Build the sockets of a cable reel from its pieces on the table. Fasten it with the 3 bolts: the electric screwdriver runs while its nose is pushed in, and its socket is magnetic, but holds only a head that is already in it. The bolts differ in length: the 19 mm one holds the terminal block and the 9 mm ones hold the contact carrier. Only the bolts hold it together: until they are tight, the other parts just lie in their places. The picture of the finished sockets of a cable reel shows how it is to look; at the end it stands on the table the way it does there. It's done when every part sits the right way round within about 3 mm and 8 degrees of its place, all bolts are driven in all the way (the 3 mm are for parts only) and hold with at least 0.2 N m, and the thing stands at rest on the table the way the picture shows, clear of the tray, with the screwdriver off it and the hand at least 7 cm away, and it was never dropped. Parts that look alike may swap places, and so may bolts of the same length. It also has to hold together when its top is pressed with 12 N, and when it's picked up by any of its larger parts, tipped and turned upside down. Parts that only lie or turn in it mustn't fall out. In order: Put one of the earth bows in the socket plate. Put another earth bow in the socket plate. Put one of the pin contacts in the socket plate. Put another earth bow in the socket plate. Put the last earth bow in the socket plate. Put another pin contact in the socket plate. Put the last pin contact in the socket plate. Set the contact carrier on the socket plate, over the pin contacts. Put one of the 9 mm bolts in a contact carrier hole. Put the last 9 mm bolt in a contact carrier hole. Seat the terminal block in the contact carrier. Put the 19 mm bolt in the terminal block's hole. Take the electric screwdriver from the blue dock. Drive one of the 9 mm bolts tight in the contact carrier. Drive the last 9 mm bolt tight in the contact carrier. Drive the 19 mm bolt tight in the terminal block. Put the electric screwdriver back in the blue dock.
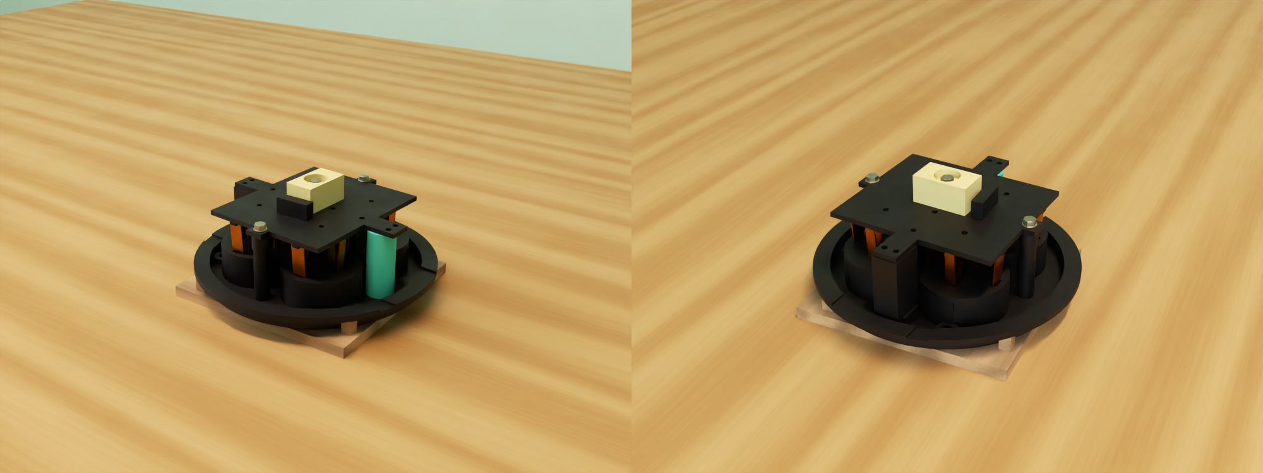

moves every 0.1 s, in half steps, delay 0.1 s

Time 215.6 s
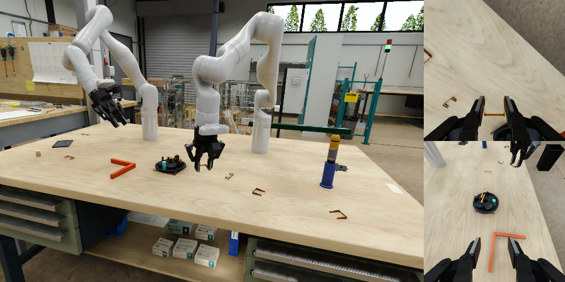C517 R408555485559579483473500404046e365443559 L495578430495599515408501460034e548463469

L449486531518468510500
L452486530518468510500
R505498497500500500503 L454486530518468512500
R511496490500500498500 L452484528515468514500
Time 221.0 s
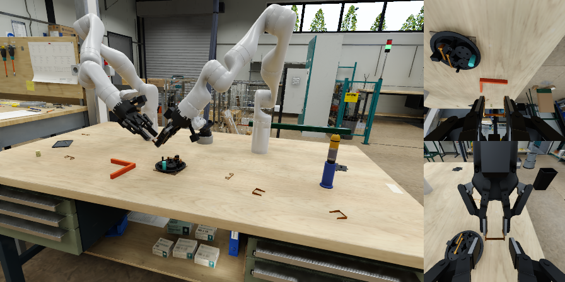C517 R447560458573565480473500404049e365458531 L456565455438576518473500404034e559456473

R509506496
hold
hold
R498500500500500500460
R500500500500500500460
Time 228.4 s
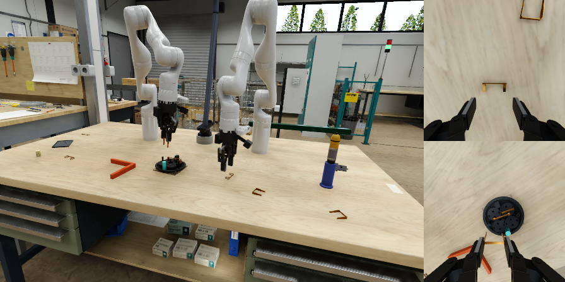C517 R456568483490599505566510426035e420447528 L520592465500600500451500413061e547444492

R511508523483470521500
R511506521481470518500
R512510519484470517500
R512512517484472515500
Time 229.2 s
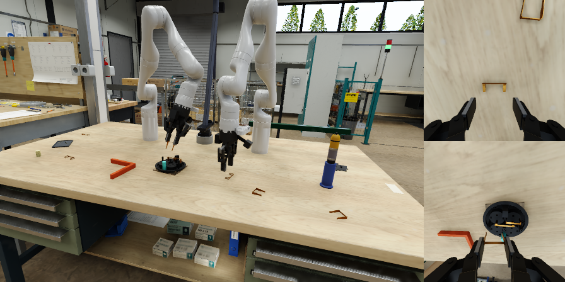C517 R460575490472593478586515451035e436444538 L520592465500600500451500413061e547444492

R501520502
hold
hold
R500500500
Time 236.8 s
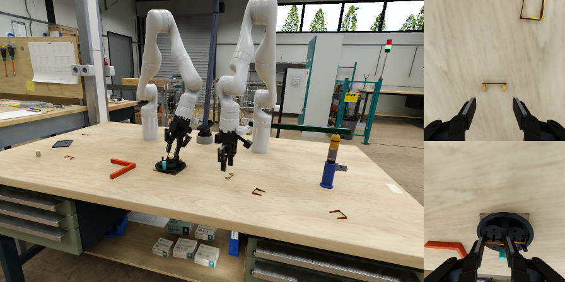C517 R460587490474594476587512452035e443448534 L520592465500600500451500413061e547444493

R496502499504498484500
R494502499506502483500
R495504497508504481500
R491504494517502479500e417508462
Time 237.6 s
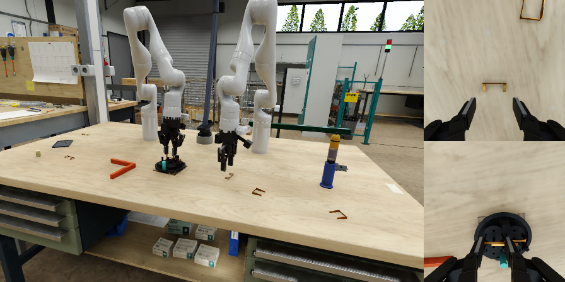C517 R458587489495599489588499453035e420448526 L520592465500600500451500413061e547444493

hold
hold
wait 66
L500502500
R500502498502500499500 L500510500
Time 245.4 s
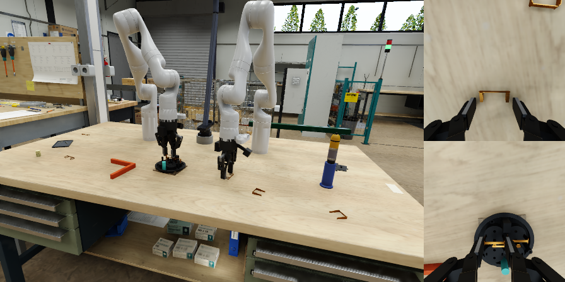C517 R457589488501600500588499453035e411453520 L520601465500600500451500413061e543449487

R500500500500500500515 L500500500500500500460
R500500500500500500508 L498500500500500500460
L500500500500500500460
L500502500500500500490
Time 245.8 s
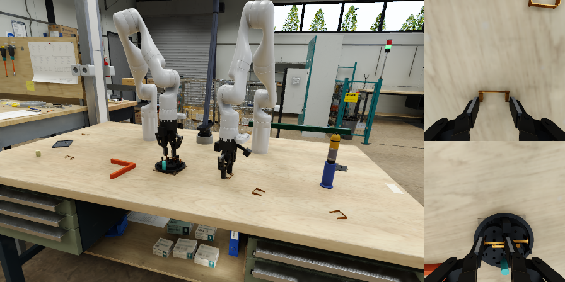C517 R458589488501600500588499453041e412453520 L520600465500600500451501413046e543448487

L502502500500500500490
L500500500500500500490
hold
R500494500
R498484500
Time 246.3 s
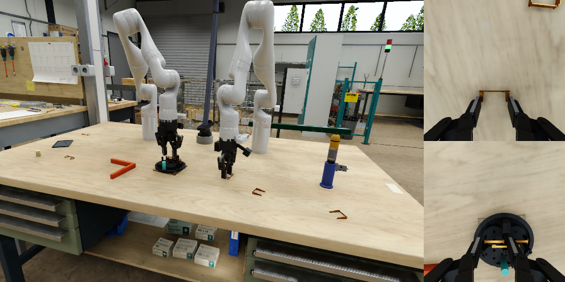C517 R458589488501600500588499453043e412453520 L520600465500600500451500413045e543448487

R499470498
R498462500
R500460500
R500466500
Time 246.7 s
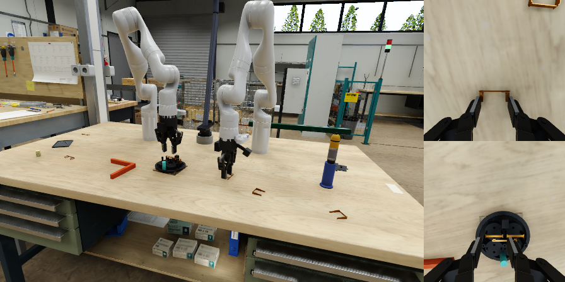C517 R458583488501600500588499453043e410451523 L520600465500600500451500413045e543448487

R502476500
R500486500
hold
hold
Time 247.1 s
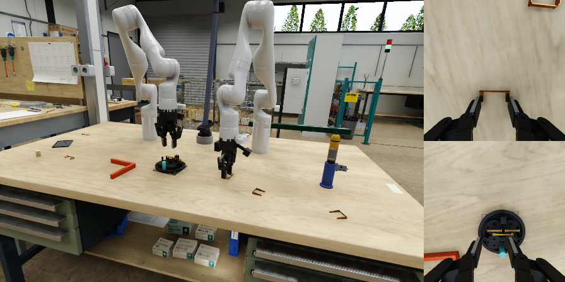C517 R458578488501600500588499453043e409448526 L520600465500600500451500413045e543448487

R500500500
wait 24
L500496500
L502486500
L500470498
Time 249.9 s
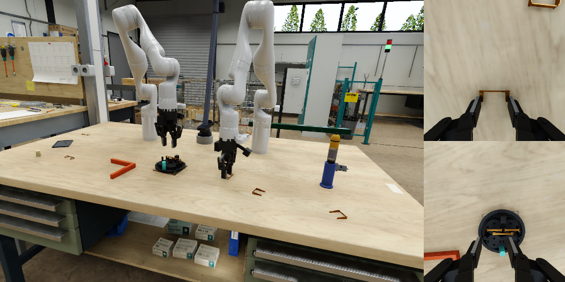C517 R458578488501600500588499453043e409448526 L520600465500600500451501413045e543448487

L500452500
L496436499500492498500
L490428498499482496500
L482438498497474493500
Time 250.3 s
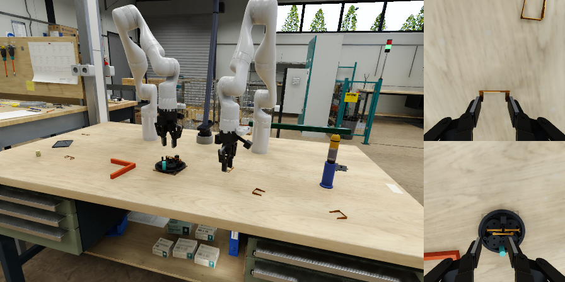C517 R458578488501600500588499453043e409448526 L520591465501600500453500412045e548443493

L480462499498468491500
L478482497498464489500
L477492494498462489500
L477494494498462489500
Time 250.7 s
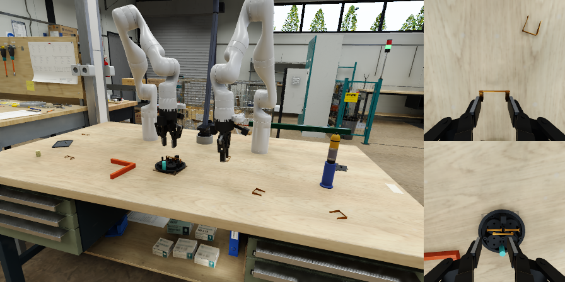C517 R458578488501600500588499453043e409448526 L516582465506600499474501404045e544440501

L479496495498464489500
L476494496498464489500e451514507
L476494496500464490500
L476496498500464490500
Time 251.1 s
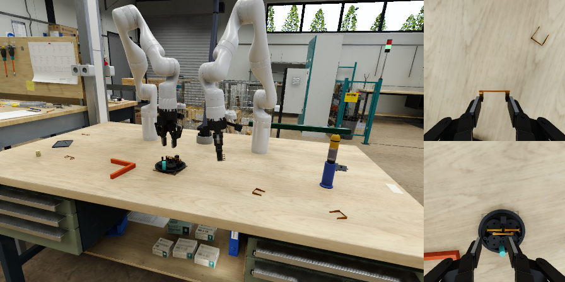C517 R458578488501600500588499453043e409448526 L511580464513599501501501400045e535442502

L478496497502464490500
L478496497502464490500
L479496495502464490500
L478496497504464491500
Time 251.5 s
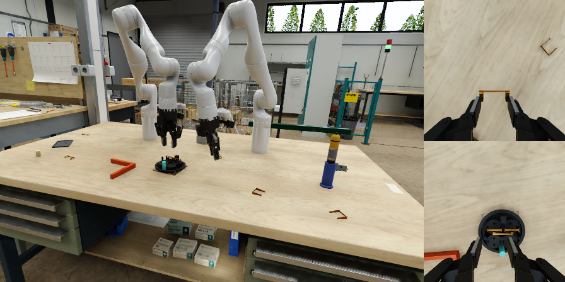C517 R458578488501600500588499453043e409448526 L507579463519598506527500404045e528446502

L476494496504464491500
L479496495504464491500
L476496496506464491500
L478496497506464491500
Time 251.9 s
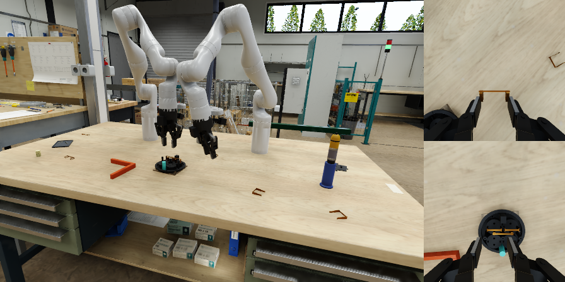C517 R458578488501600500588499453043e409448526 L502578462523596514552500414045e521451499

L476496498508464494500
L476496498508464494500
L477494494508464494500
L477494494508464494500
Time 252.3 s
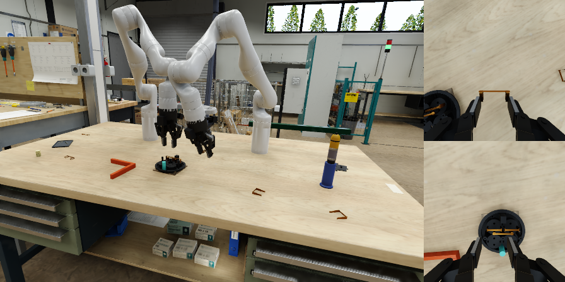C517 R458578488501600500588499453043e409448526 L497577462523594525572500431045e516457494

L478494497510464494500
L478496499509462496500
L478496497509462496500
R498498500500502500519 L476496498509464496500
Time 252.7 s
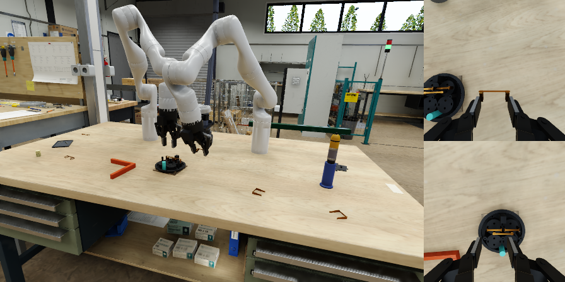C517 R458578488501600500588499453043e409448526 L492575461519591536588500453045e514463489

R497496497502504500500 L476496498509464498500
R494492492502510499500 L476494496509464498500
R493488488505518495500 L477494494511462498500
R490482483510524494500 L474494496512464501500
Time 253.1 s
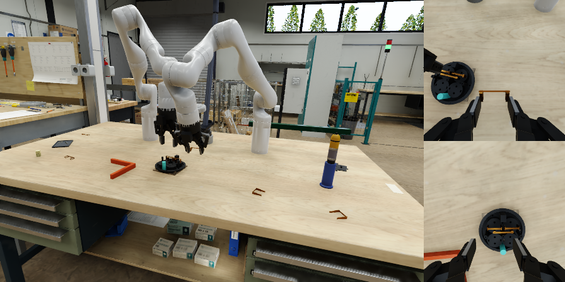C517 R457577487501600501587500450062e408448526 L487574461511589545597500478045e514467484

R487478478512528493500 L474494496510462500500
R483476475512532491500 L474494498510464500500
R484474474511534488500 L476494496510464500500e507506489
R484474474511534488500 L477492494510462502500
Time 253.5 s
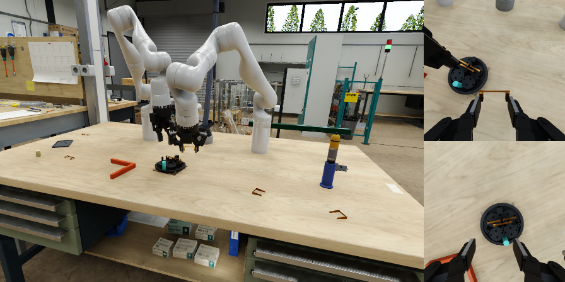C517 R454572483507599507575499434063e403449525 L481573460498585553600500504045e516470479

R483474475511536488500 L474494496509462504500
R483474475511536488500 L474494496509464504500
R485474476509534488500 L475492494509464504500
R485476476507534487500 L474492496509464504500
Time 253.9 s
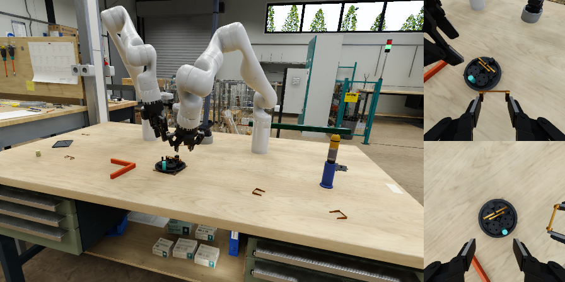C517 R451567478518598511555499417062e397450525 L476572459482581556595500531045e518470477

R485474476508534485500 L475494494507462504500
R486472472506534485500 L477494494507462506500
R486474472506534485500 L476494496507464506500
R486476472503534486500 L477494494509464506500
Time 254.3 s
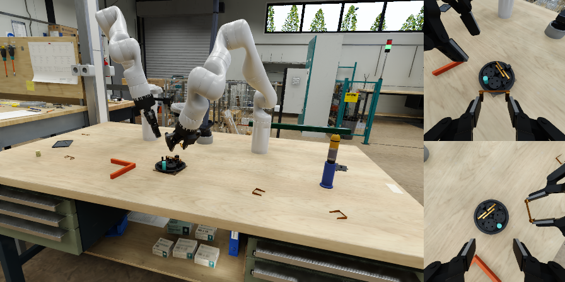C517 R448561473530595510533500406062e390450527 L470570458465577554584500555045e522468477

R482474473501534486500 L475492494506464508500
R483474475502534484500 L475494494506462508500
R481476475502534484500 L474492496506462508500
R482476473500534484500 L475492494504464507500
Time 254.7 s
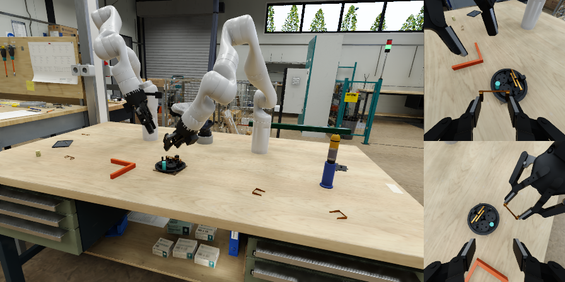C517 R444556467542591503508500400062e385449531 L465569457448572546566500575045e526464478

R483474475500534484500 L475492494504464509500
R488480474499532485500 L477494494504466509500
R496492474497530487500 L481498495503468507500
R505510479498522491500 L482496496503472507500
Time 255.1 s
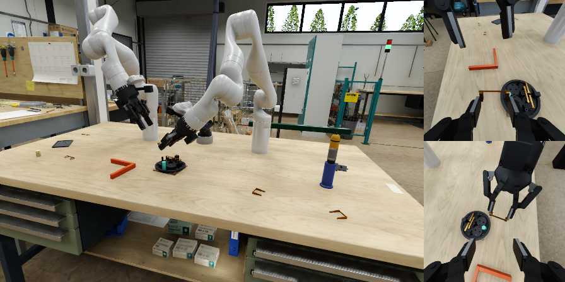C517 R441551462551586492484500401062e380447536 L460568456434567534545500589045e529459481

R516526485499512496500 L486496499501480504500
R521530491499504498500 L492496498501486504500
R515522495 L494496499500490502500e498494510
R507510497 L497498497500492502500
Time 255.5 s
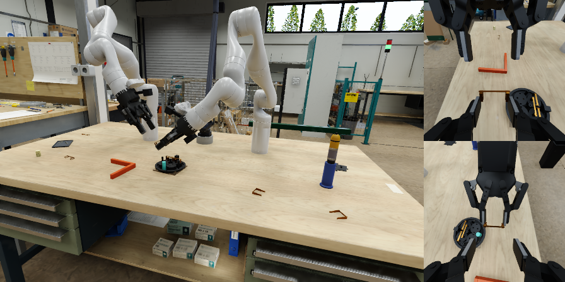C517 R444555458554583486473500404063e379449534 L457567455427564524530500595045e531456484

R506506501500500500500
hold
R500500500
hold
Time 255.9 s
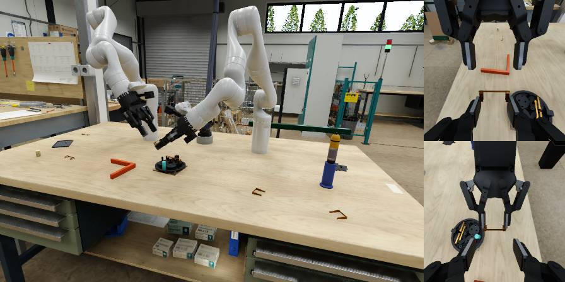C517 R445556458554583485473500404063e379449533 L456567455425563521527500596045e531455485

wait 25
R502504499
R507510497
R513520497
R517524496500502498500
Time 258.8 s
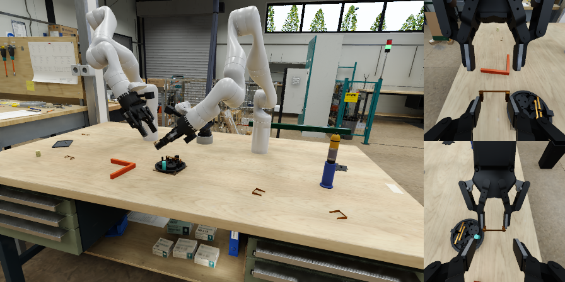C517 R446557458554583485473500404062e379450533 L456567455425563521527500596045e530455485

R517526496
R516524493
R514520495498500500500
R509512498
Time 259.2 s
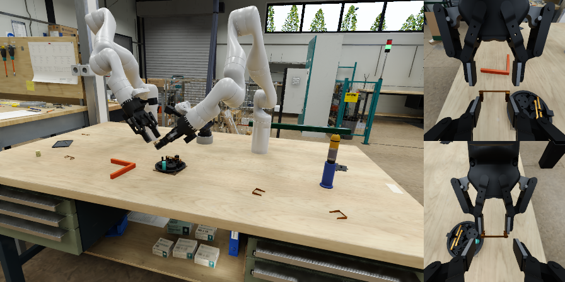C517 R449562457554583485472500404062e379452529 L456567455425563521527500596045e530455485

R504506501
hold
hold
hold
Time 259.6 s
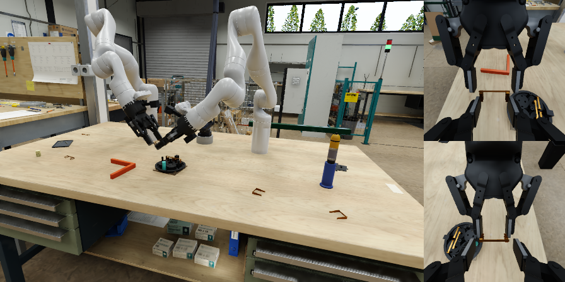C517 R450564456554582484472500404063e379453528 L456567455425563521527500596045e531455485

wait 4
R500500500500500500460
R500500500500500500460
R500500500500500500460
R500500500500500500460
R500500498500500500490
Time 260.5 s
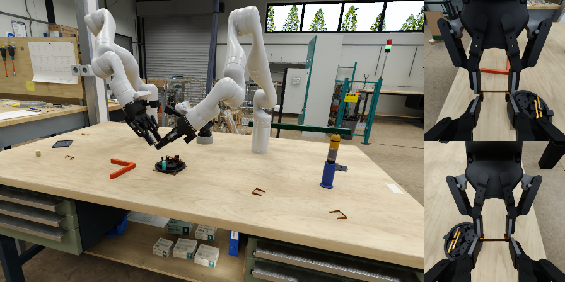C517 R450564457554582484472500404049e379453528 L456567455426563521527500596045e530455485

R500500498500500500490
R500500500500500500490
L500500502
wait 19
L500500500500500500514
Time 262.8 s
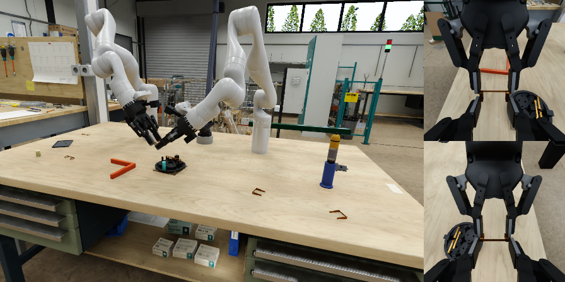C517 R450564457554582484472500404048e379453528 L456567455425563521527500596045e531455485

L500500500500500500513
hold
hold
L504496499
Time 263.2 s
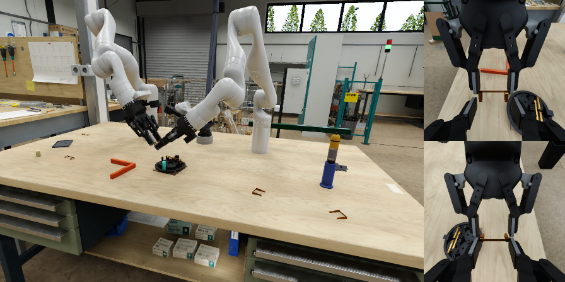C517 R450564456554582484472500404048e379453528 L456567455425563521527500596059e530455485

R500500500 L511492496
R498496500 L523480491
R493488503 L538468486
R488480505500496500500 L556464480500498498491
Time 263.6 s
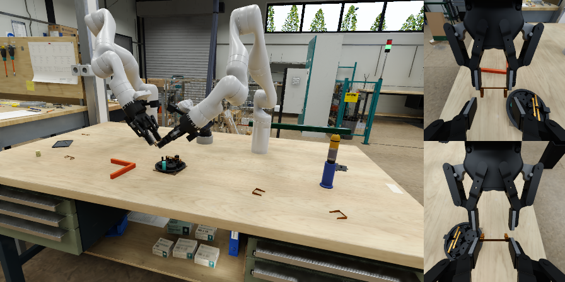C517 R450564457554582484472500404048e379453528 L460564454425563521527500596059e532454485

R486478509501490504500 L574474472499496494500
R489486514503484507500 L588492465497494487500
R500498516504476511500 L593504464495494485500
R508512518503468515500 L593514462496492483500
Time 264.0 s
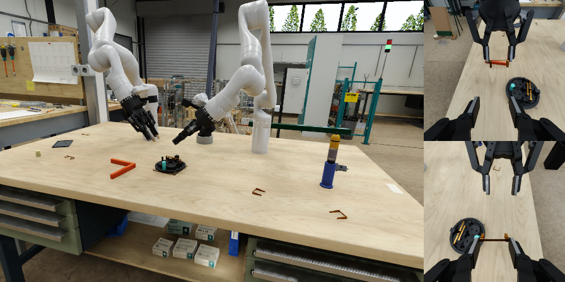C517 R447560459553584489481500402048e379452530 L476560448428568517523500597049e539449488

R512516517502464517500 L596518461496492481500e512496501
R512516519500464516500 L595516463496492481500
R512516519500464516500 L593516462498492481500
R512516519498464516500 L594516460498490481500
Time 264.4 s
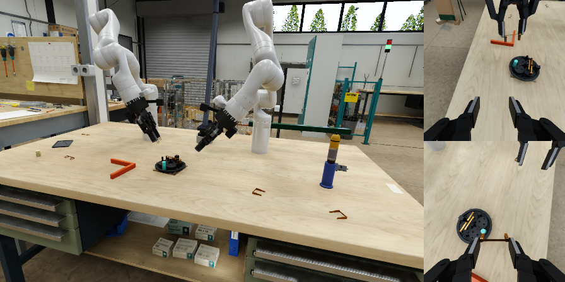C517 R450563463544590502506500400048e385454525 L495563440437577511518500598050e543448488

R512516519498464516500 L596518461496490481500
R512516519496464518500 L597518461496492481500
R512516519496464518500 L597516461498492481500
R512516519494466515500 L595518463499492479500
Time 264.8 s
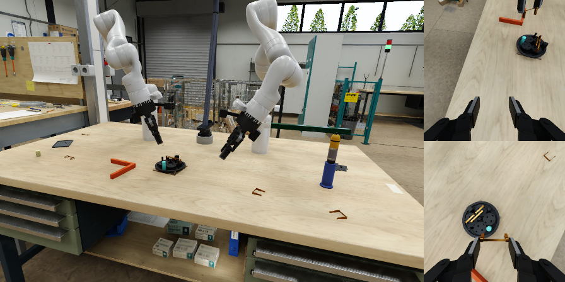C517 R452566467531594510532500405048e392455520 L516566432447585505511501599050e546448486

R510518519494466515500 L595520463499490479500e500514482
R510518519492464515500 L596516461498490481500
R510516517490464514500 L597514465500490482500
R510514517490464514500 L596514467498492481500
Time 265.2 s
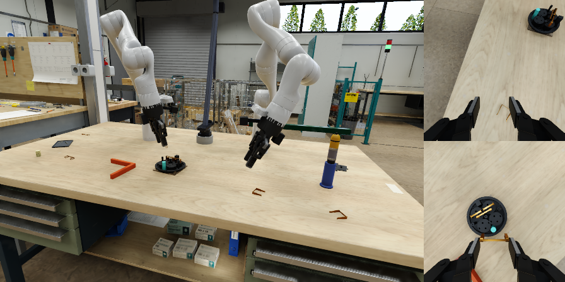C517 R454570471518598512555500416048e399456518 L536570424459591501504500600050e548450483

R510514517489464514500 L596516467501492480500
R512514519489464512500 L599514464501490480500
R510514517487464511500 L597516465500490482500
R510516517488466509500 L595516465500492482500
